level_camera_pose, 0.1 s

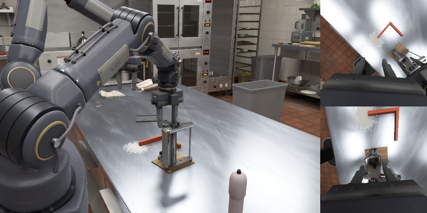R 25 363 975, -1 100 0, 81 1 58, 53. L -132 253 1083, 0 100 0, 95 0 -32, 50. Base. Camera 529, 0 30 96, 100 0 0
R506591494499600500581501558053 L467563521500600500595500468050 B500500500

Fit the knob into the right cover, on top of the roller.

R506589494
